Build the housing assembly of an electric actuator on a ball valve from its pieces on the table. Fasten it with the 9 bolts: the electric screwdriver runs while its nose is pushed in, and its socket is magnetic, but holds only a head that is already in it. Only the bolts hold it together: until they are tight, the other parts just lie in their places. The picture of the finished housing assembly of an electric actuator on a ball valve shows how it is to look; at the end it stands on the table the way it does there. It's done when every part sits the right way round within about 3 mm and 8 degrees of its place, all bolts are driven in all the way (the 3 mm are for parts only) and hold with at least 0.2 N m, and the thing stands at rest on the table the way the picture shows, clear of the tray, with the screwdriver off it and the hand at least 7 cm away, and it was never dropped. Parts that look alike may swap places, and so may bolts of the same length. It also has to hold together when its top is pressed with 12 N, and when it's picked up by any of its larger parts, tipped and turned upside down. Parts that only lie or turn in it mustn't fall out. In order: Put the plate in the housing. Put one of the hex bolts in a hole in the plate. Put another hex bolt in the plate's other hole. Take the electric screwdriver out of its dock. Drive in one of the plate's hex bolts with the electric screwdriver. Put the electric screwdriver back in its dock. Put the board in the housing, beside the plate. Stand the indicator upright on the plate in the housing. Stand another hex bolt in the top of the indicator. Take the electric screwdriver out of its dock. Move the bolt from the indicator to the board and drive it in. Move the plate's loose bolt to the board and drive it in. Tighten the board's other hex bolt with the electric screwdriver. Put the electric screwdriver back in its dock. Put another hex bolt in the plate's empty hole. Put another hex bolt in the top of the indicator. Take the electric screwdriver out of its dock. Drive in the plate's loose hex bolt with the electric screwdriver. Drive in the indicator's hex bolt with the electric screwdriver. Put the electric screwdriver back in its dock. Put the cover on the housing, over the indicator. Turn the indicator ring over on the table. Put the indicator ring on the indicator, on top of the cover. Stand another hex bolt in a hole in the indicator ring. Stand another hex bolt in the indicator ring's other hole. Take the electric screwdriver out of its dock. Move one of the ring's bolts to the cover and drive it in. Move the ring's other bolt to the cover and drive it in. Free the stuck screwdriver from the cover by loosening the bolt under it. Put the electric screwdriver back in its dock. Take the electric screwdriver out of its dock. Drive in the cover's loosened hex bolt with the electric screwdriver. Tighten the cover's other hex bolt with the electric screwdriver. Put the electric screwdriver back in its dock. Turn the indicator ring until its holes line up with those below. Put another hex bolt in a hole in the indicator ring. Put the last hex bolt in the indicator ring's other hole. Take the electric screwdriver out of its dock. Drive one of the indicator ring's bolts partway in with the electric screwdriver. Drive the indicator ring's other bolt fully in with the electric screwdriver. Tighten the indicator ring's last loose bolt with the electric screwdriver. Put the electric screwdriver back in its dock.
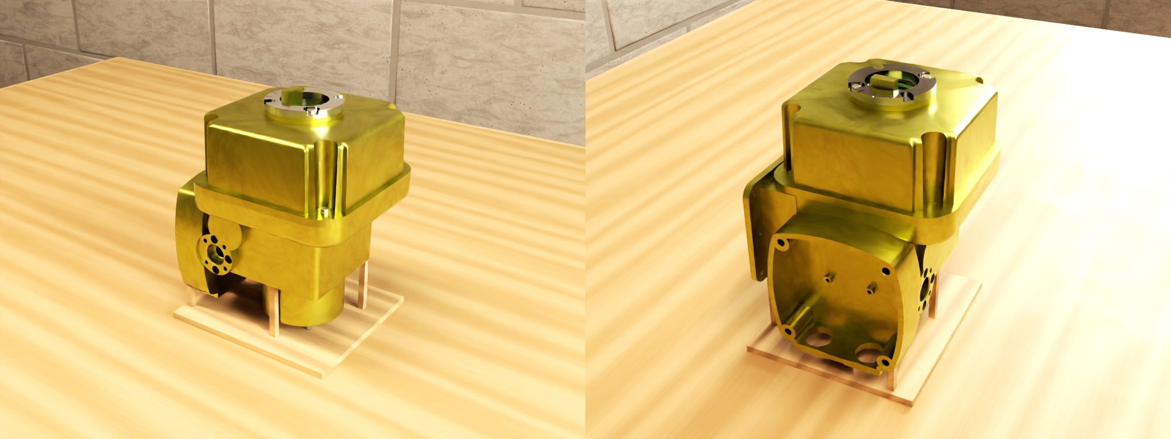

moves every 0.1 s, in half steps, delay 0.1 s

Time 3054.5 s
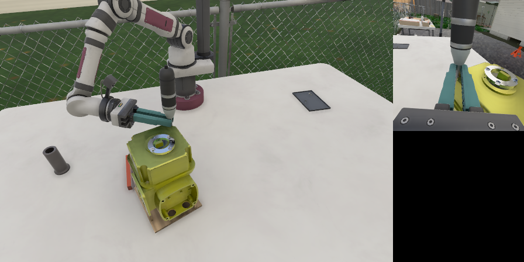C541 R481589364597515482483495402009

hold
hold
hold
hold
hold
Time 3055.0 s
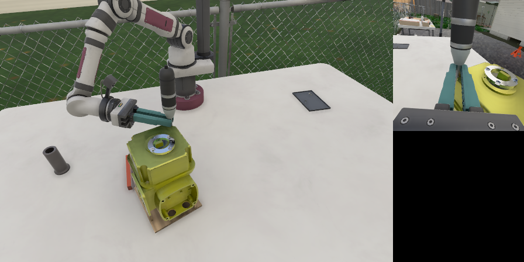C541 R481589364597515482483495402009

hold
hold
hold
hold
hold
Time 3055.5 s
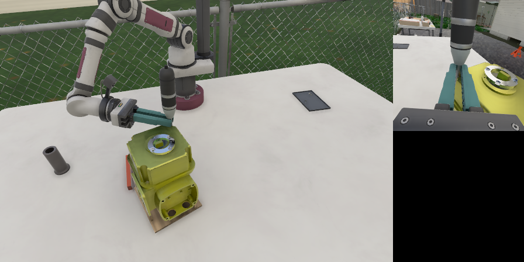C541 R481589364597515482483495402009

hold
hold
hold
hold
hold
